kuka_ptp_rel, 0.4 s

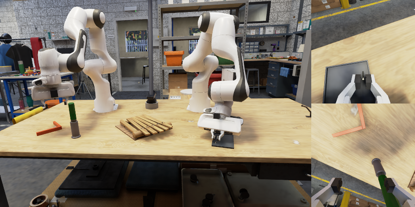R joints 46 2 -55 143 3 36 -46, 521 -441 179, 1 0 -100, -56 83 0, 80. L joints -21 32 16 129 141 26 8, 589 379 28, 67 -29 -68, -40 -92 0, 8. Camera 1460 197 436, -96 -11 -26, -10 99 -4

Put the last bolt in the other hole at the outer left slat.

L: PTP_REL {A1 0.29, A2 1.22, A3 -0.40, A4 -0.63, A5 0.33, A6 0.52, A7 -0.62}
L: GRIP(0.0)
